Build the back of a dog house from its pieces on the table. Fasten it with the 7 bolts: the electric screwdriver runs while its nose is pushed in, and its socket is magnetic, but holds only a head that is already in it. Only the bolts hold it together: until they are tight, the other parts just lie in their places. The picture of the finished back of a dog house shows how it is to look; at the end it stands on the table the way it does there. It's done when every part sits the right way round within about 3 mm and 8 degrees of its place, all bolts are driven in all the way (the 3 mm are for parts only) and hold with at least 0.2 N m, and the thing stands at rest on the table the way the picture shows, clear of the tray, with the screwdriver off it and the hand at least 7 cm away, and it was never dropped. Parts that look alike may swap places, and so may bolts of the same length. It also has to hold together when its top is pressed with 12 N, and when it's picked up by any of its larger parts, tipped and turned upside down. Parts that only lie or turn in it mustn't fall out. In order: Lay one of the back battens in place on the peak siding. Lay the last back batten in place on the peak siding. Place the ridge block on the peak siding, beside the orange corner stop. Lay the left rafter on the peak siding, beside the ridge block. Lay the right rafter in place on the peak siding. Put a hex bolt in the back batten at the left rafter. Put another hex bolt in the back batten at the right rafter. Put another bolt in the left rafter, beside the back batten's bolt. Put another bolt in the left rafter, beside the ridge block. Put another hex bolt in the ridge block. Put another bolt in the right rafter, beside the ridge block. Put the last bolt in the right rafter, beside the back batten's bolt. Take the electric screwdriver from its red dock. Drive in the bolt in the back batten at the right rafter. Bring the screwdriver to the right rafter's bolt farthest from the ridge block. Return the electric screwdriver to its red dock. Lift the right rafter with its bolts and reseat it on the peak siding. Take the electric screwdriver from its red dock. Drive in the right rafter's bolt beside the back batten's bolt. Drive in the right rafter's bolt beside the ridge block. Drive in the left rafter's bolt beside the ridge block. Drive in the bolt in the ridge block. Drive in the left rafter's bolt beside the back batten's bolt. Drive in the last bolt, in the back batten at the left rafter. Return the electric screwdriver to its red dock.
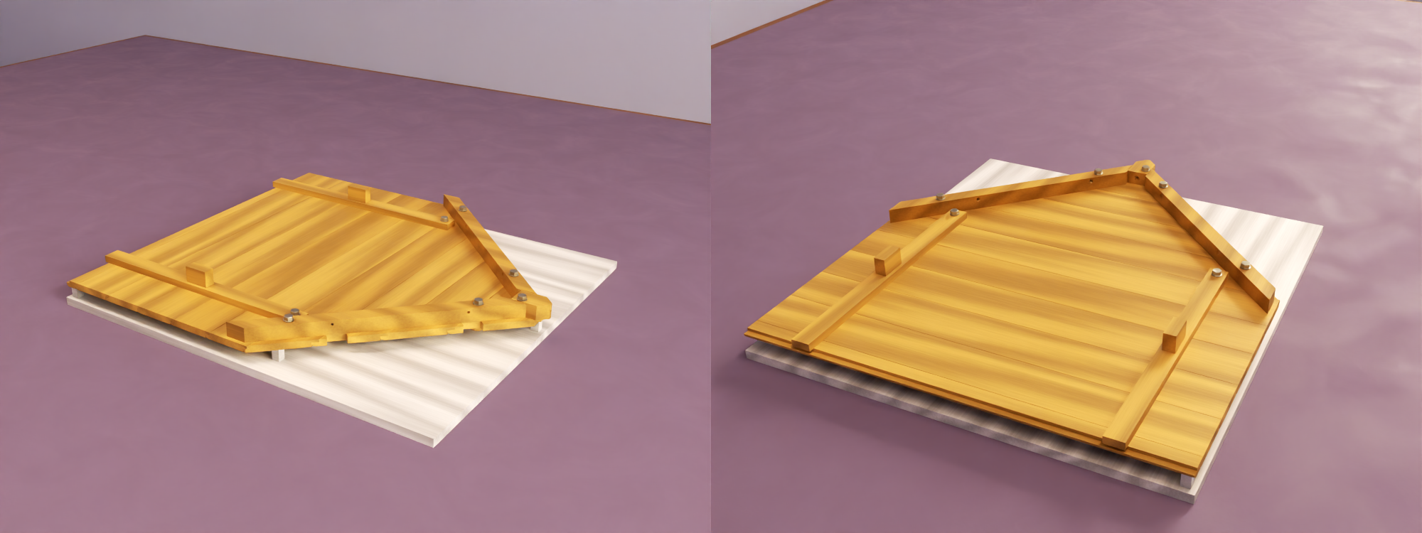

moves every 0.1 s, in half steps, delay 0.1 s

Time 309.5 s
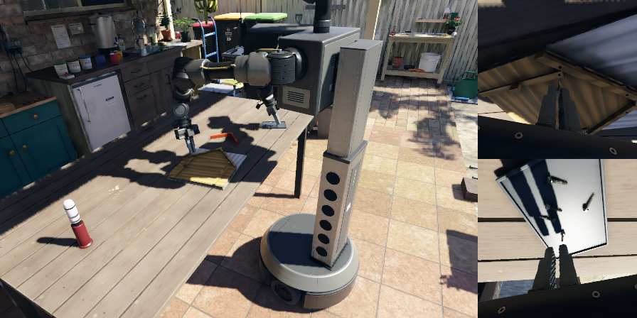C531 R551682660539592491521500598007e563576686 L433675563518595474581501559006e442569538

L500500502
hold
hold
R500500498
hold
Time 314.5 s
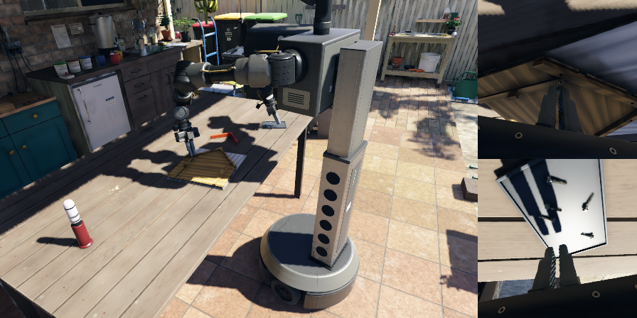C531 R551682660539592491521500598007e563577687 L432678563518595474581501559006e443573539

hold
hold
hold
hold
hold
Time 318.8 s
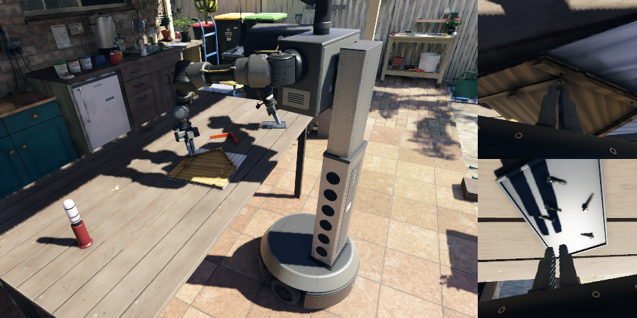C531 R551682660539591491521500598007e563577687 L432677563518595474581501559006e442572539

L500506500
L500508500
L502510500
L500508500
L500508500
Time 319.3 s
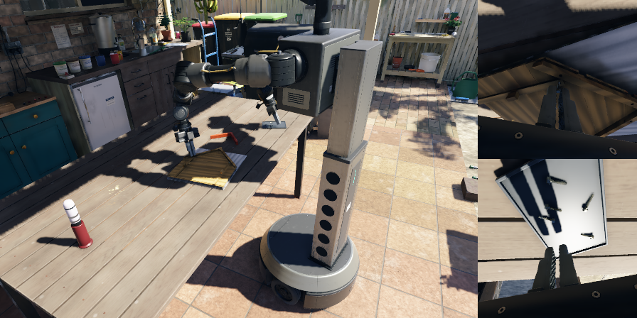C531 R551682660539591491521500598007e563577687 L432678563518595474581501559006e443573539

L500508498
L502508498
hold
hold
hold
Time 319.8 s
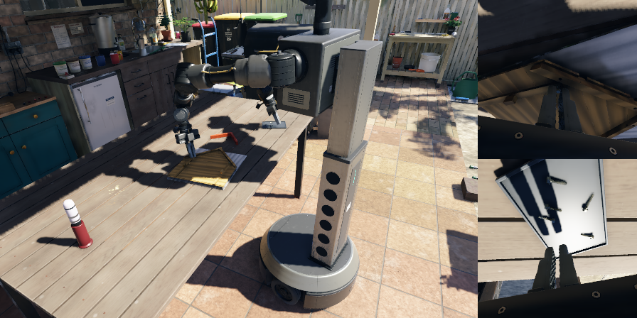C531 R551682660539591491521500598007e563577687 L433680563518595474581501559006e443574539

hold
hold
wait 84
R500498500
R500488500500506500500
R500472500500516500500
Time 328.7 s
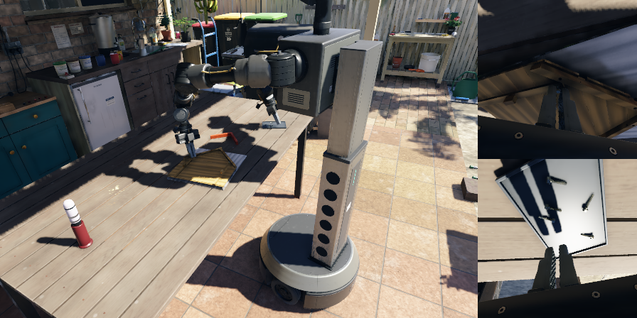C531 R551682660539591491521500598007e563577687 L433680563518595474581501559006e443574539

R502450502500530502500
R502432506500540502500
R502418508502550502500
R502410508502556502500
R502404508502558502500e574442531
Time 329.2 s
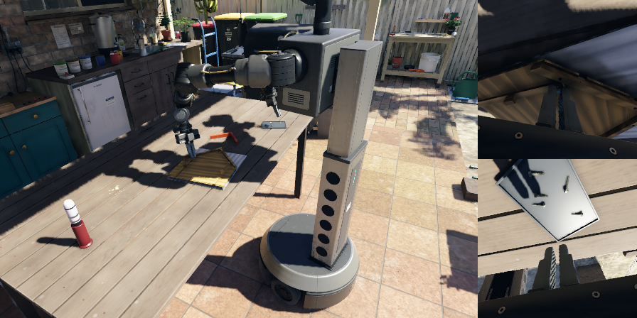C531 R551668661534592481548500588007e573568693 L433680563518595474581501559006e443574539

R502406506500558502500e568430523
R502418504500558502500 Le498500498
R502436504500558500500 Le496504494
R504460506502558500500e568486513
R500474508502560500500
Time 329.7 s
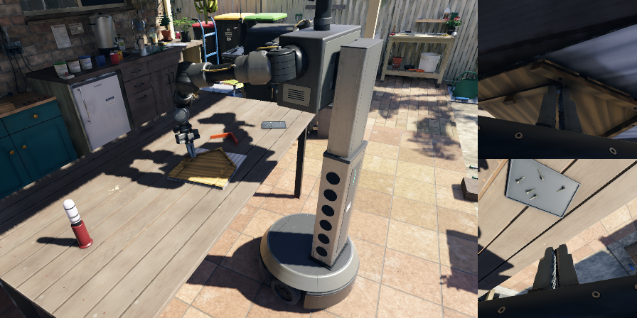C531 R552646663518593469586500551007e592555699 L433680563518595474581501559006e444574540

R498496508502558500500
R498516508502558500500
R498536510502558500500
R500554512502558500500
R500568514502558500500
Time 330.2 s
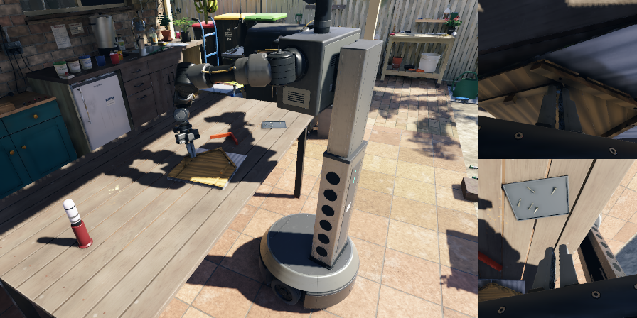C531 R552646665500594466600500501007e607558701 L433680563518595474581501559006e443575539

R498576516504560500500
R500582514504560500500
R502584510504558500500
R502584508502548500500
R502582508502536500500
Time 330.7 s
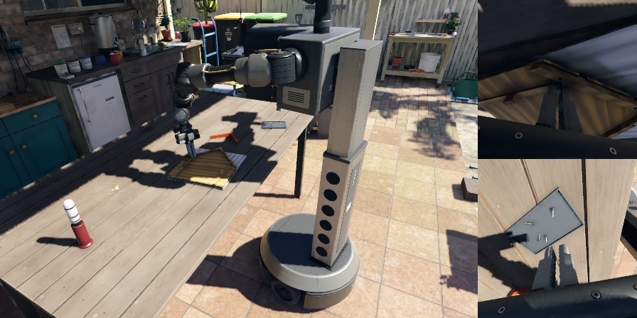C531 R552666668484595473586500449007e615571701 L433680563518595474581501559006e443574539

R500566506502522500500
R498546502
R498524500
hold
hold
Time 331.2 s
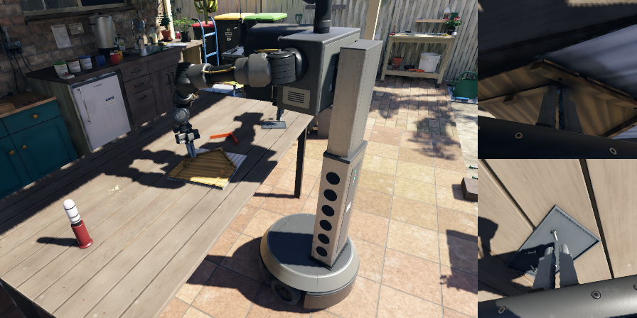C531 R552681670480595476576500435007e615581699 L433680563518595474581501559006e443574539

hold
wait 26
R500502500 L498500500500502500500
R500510500 L498500500500508500500
R500516498 L498500498500514500500e500504500
R502518498 L498500498500516500500
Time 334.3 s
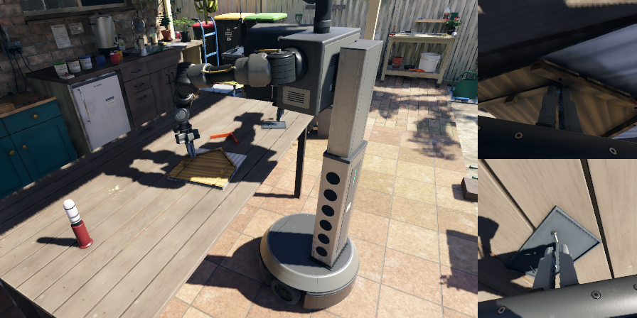C531 R552682670480595477576500435007e615581699 L432680563517595474582501557006e443574540

R502516500 L500500496500516500500
R500514500500502500500 L500500496500516500500
R500510500500502500493 L500500498500516500500
R500504500500500500500 L500500500500516500500
L500500502500516500500
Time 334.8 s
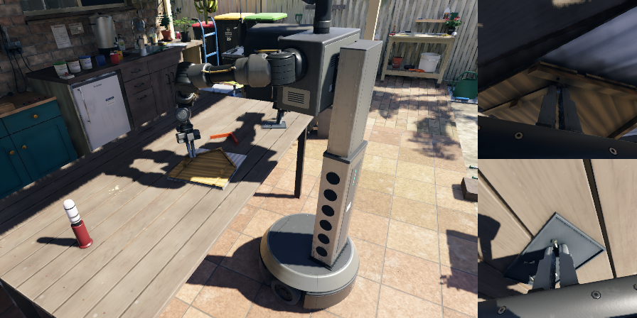C531 R552686670480595477575500434005e614584699 L432680563513595472590501544006e443574540

L500500504500516500500
L498500504500516500500
L496500500500516500500
L496500496500516500500
L498500494500516500500e498502494
